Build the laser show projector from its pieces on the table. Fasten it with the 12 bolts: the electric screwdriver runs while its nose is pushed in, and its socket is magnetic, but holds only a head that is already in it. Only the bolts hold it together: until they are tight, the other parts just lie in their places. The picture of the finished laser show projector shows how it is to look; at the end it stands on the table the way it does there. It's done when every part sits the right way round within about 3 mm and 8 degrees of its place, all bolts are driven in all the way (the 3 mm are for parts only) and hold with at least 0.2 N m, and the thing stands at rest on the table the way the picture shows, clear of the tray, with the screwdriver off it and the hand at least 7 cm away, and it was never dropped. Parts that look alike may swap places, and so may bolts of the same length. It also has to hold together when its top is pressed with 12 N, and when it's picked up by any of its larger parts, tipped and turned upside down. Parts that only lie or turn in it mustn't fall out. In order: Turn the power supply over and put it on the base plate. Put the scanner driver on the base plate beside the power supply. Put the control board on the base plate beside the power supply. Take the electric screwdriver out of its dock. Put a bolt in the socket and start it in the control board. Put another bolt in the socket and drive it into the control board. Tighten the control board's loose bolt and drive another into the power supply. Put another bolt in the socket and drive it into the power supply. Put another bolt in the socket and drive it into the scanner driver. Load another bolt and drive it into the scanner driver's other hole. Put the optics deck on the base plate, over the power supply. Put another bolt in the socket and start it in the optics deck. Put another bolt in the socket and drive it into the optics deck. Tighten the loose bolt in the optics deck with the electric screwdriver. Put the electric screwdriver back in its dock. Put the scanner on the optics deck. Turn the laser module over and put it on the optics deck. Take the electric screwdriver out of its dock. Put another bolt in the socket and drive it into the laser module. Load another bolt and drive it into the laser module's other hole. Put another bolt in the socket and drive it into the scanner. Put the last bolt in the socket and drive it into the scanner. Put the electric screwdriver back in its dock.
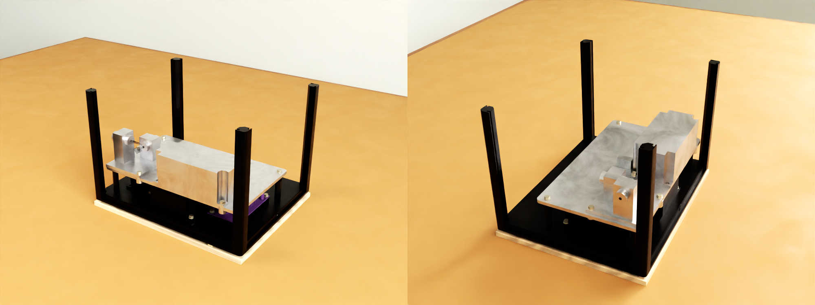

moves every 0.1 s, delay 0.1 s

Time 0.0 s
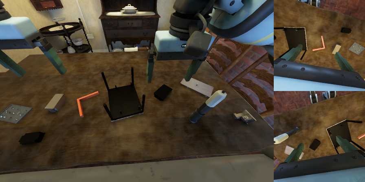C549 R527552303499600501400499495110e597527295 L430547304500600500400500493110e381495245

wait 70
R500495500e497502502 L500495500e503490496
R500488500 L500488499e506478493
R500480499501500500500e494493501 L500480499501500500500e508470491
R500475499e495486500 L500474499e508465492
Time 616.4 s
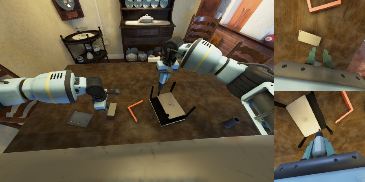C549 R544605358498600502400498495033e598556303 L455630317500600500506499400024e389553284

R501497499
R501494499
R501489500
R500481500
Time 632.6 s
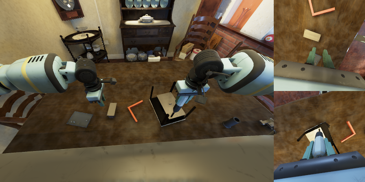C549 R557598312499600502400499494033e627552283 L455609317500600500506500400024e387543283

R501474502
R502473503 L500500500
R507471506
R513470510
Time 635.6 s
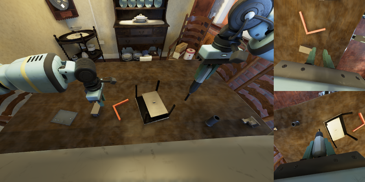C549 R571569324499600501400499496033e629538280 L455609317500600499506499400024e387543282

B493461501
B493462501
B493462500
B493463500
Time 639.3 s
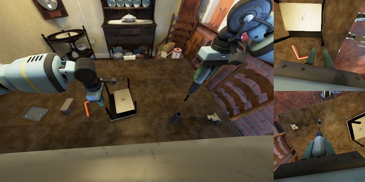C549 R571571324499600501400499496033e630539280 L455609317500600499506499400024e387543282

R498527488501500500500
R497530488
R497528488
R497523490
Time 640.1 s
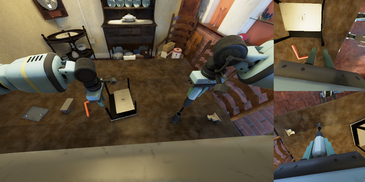C549 R569590316499600502400499496033e634546275 L455609317500600499506499400024e387543282

hold
R500499500
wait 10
R500500500
R499502500
R499508499501500500500
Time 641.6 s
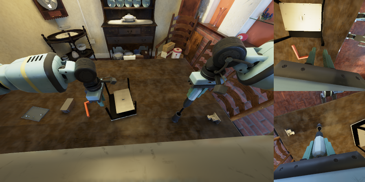C549 R569591316499600501400499496033e634547275 L455609317500600499506499400024e387543282

R500513499
R500518499
R499521499
R499524499e500505499
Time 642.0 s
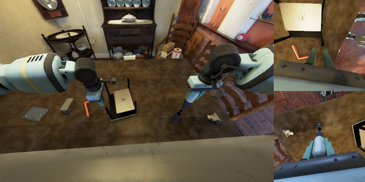C549 R569597316499600503400499496033e634549274 L455609317500600499506499400024e387543282

R499525499
R500524498
R501522498
R501515499
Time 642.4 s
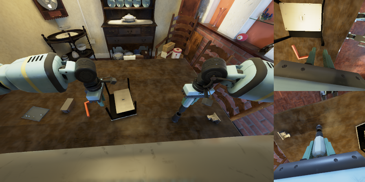C549 R569608315499600502400499496033e634552274 L455610317500600499506499400024e387543283

R500509499
R499504499
R499501500
hold
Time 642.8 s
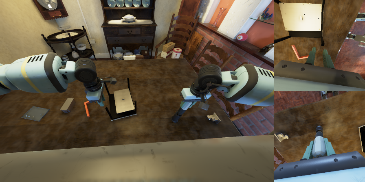C549 R569614315499600502400499496033e634554274 L455609317500600499506499400024e387543283

hold
hold
R500500500
R500502499
R500504499
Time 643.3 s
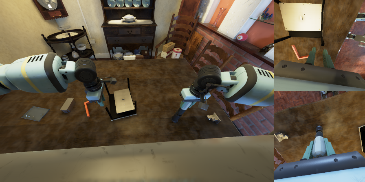C549 R569614315499600502400499496033e634555274 L455609317500600499506499400024e387543283

R500503500
R500502501
R500503500
R500503500
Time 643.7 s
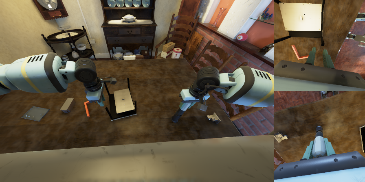C549 R569616315499600502400499496033e634555274 L455609317500600499506499400024e387543283

R500503500
R500499500
hold
hold
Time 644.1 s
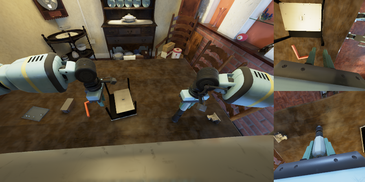C549 R569617315499600503400499496033e634555274 L455610317500600499506499400024e387543283

hold
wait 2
R500500499500500500527
hold
hold
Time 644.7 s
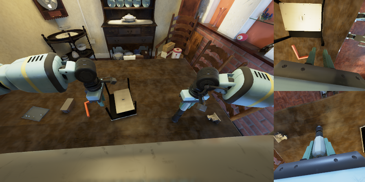C549 R569617315499600503400499496033e634556274 L455609317500600499506499400024e387543283

R500500500
hold
hold
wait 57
R499497500
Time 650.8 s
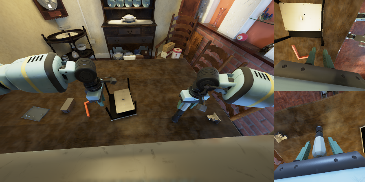C549 R569617315499600503400499496060e634556274 L455609317500600499506499400024e387543283

R499492500
R500485500
R500478499
R500470499
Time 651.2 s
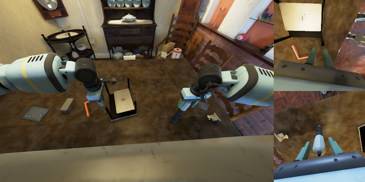C549 R569612315499600503400499496060e634554274 L455609317500600499506499400024e387543283

R500464500499500500504
R500462501499502500500
R500463501500505500507
R502470500500511500500
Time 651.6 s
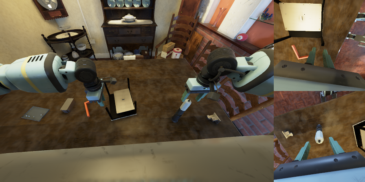C549 R569596315499600502400499498070e634550274 L455609317500600499506499400024e387543283

R503479499500519500505
R504489498499529500500e502493497
R504496497499537501506
R504501496500542501500
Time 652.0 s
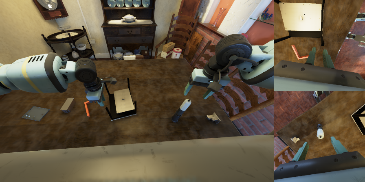C549 R570589315499600502405499533081e634547274 L455610317500600500506500400024e387543283

R505505496499545500503
R505505496500545500500
R504506495500544500500
R503505495500538500500e503498495
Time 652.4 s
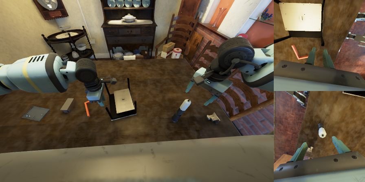C549 R572591313500600502446498584084e636547272 L455610317500600499506499400024e387543283

R502504497500531500500
R502503498500522500500
R502502499499514500500
hold
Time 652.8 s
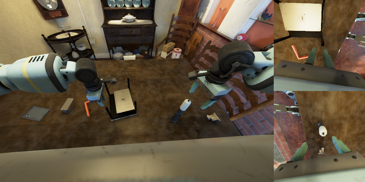C549 R573592312501600502485499599084e637547270 L455610317500600499506499400024e387543283

R500500500500502500500
hold
hold
hold
B500498500
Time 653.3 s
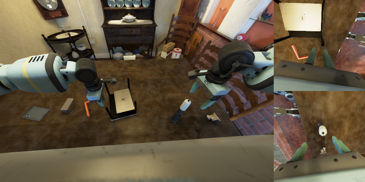C549 R573592312502600501489499599084e637547270 L455610317500600499506499400024e387543283

B500494500
B500490500
B500485500
B500480500
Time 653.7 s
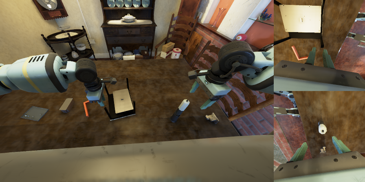C549 R573592312502600501488499599084e636547270 L455610317500600499506499400024e386543283

B500476500
B500473499
B500470499
B499468500
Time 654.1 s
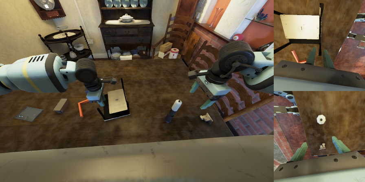C549 R573592312502600501488499599084e635547270 L455610317500600499506499400024e385543283

B499466500
B500464500
B500463499
B500463499
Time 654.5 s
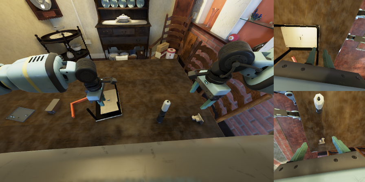C549 R573592312502600501488499599084e635547270 L455610317500600500506500400024e385543283

B500463500
B500464500
B499466500
B499468499
